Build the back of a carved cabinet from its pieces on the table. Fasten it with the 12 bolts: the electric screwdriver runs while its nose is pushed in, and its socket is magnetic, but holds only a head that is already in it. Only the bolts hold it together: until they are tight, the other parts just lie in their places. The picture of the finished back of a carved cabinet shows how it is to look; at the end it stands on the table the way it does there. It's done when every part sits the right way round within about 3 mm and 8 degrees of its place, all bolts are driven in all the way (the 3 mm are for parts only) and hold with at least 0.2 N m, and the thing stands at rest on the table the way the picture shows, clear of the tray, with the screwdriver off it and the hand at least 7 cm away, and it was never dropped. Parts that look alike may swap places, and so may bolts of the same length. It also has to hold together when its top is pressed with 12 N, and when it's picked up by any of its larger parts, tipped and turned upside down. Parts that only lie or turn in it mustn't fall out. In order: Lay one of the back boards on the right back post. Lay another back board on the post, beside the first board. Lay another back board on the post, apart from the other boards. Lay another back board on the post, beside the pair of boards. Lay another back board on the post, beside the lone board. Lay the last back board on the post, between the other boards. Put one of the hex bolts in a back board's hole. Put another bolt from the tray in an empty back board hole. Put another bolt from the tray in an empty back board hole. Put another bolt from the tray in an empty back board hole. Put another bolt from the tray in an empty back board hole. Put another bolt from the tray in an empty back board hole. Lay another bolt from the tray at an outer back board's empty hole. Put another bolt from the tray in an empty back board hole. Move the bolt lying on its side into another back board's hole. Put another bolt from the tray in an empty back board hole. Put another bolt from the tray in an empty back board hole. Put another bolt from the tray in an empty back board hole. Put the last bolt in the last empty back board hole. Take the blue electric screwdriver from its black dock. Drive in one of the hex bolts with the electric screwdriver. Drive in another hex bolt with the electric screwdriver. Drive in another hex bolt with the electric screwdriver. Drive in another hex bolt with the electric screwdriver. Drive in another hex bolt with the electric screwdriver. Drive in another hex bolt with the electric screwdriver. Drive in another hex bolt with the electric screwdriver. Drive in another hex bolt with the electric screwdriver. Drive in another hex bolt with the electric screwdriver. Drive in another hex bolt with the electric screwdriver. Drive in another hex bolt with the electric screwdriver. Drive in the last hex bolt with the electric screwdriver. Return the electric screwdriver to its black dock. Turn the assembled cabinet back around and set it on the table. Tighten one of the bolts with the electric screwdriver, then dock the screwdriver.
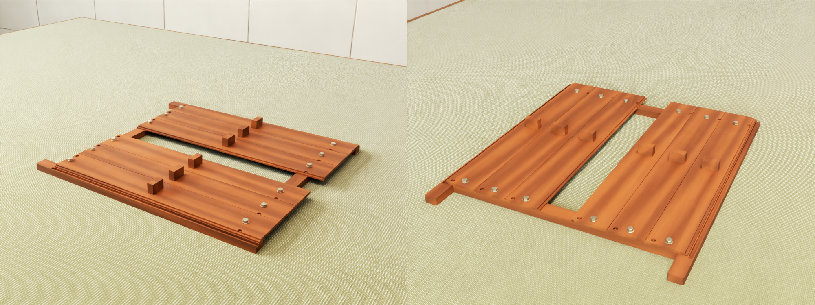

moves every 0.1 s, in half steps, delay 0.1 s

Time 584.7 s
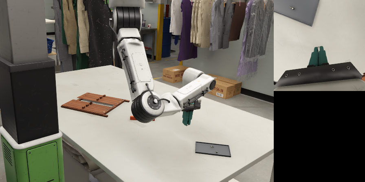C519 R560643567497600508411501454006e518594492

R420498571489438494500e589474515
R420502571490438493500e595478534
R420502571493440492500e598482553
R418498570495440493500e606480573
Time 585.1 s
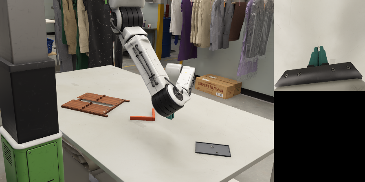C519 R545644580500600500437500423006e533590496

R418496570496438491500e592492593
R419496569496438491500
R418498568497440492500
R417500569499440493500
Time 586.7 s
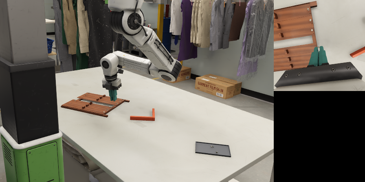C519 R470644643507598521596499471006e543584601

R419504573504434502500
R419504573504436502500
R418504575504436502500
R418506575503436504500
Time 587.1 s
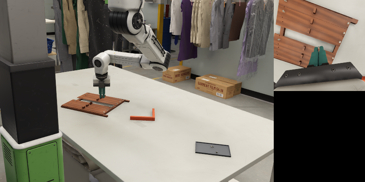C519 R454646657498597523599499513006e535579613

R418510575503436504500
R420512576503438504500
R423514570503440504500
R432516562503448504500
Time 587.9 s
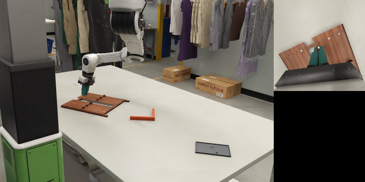C519 R425652681480597516563500578006e505571629

R500500504
hold
hold
hold
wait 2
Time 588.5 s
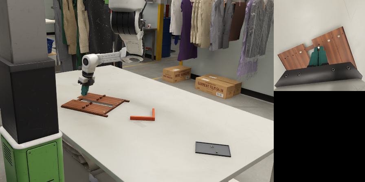C519 R425652682479596517562500579006e504571630

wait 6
R497502501
R496504503
R494508503
R493508505
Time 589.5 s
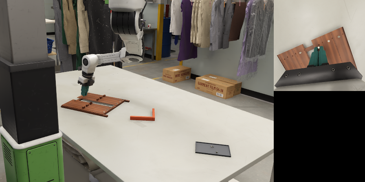C519 R424653683479596517562500579006e502571630

R493508505
R494508503
hold
R498502499
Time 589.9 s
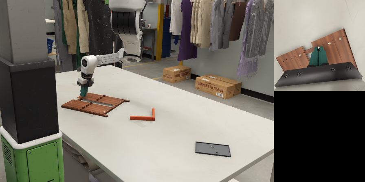C519 R423655684479596517562500579006e500572630

R500502500
hold
hold
R500500500
R500502500
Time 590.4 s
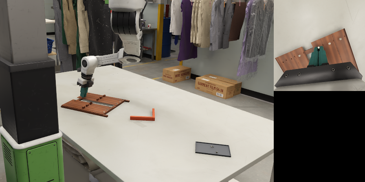C519 R423655684479596517562500579006e500572629

hold
R501502498
hold
hold
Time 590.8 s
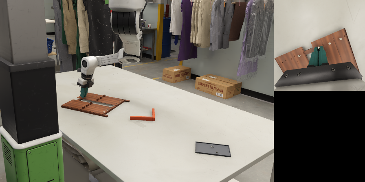C519 R423656684479596517562500579006e500572629

R498502499
R498504499
hold
hold
R500500500
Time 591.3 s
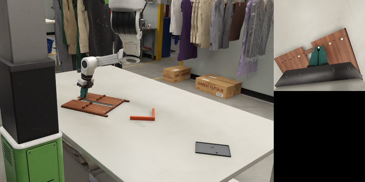C519 R423657684479596517562500579006e500573629

hold
hold
hold
hold
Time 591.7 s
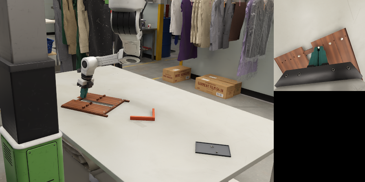C519 R423657684479596517562500579006e500573629

hold
hold
hold
hold
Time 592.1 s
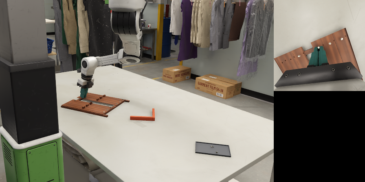C519 R423657684479596517562500579006e500573629

hold
hold
hold
hold
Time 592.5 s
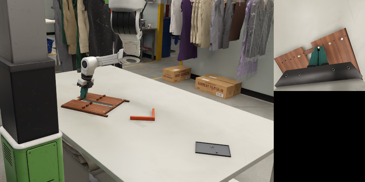C519 R423657684479596517562500579006e500573629

hold
hold
hold
hold
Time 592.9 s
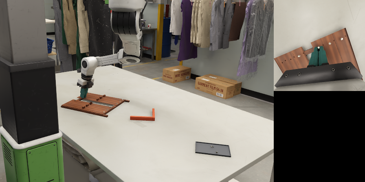C519 R423657684479596517562500579006e500573629

hold
hold
hold
hold
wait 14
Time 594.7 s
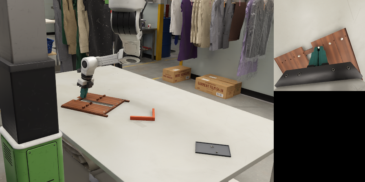C519 R423657684479596517562500579006e500573629

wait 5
R500502500500500500515
R500502500500500500504
hold
hold
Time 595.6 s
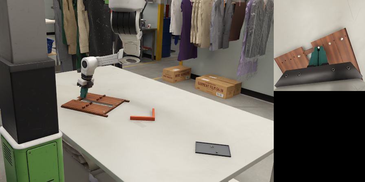C519 R423657684479596517562500579006e499573629

hold
hold
R502498501
R502494501
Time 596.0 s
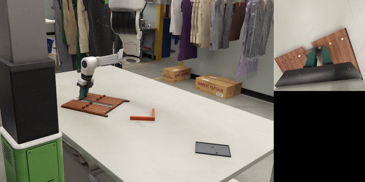C519 R423657683479596517562500579021e499573629

R501486498500502500500
R502476492498504499500
R508470480498510499500
R519470463498522499500
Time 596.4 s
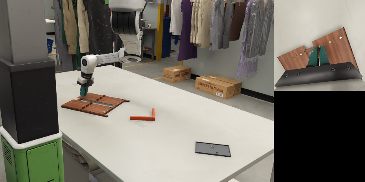C519 R424653682480597517564500577010e501571630

R531472444496532498500
R541478429496542498500
R550486418495550497500
R553490410495554497500e557524469
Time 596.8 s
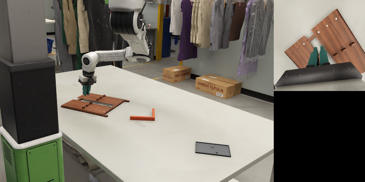C519 R433647667487597519584501554010e516572627

R556492410495554497500
R560494410493554496500
R563494413493556496500
R562496411492558498500
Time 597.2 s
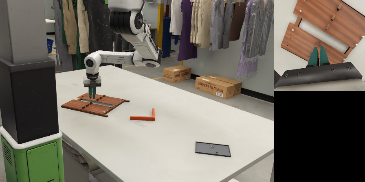C519 R444646650495598519598501521010e525576620

R562496411492558498500
R563496413494558499500
R562498415493560501500
R565500414493558501500e551516441
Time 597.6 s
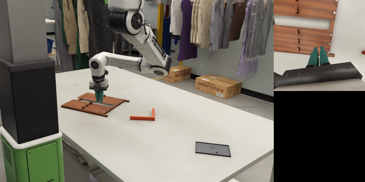C519 R459645629503599514596501472010e538585604

R568500413493558501500e555506441
R568500416493558501500e559498438
R569500419494558503500e562488437
R573498421494556503500
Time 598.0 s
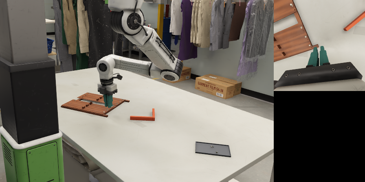C519 R473645611506599509576501435010e552585591

R574498423494556503500
R573498425494558503500
R576498427495558504500
R581498427495558504500
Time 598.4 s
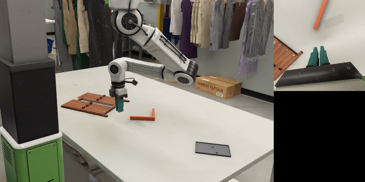C519 R487644597505600503547501411010e562583574

R580500429497558505500
R572500436497554505500
R570498439497550505500e518450356
R576496440499552506500
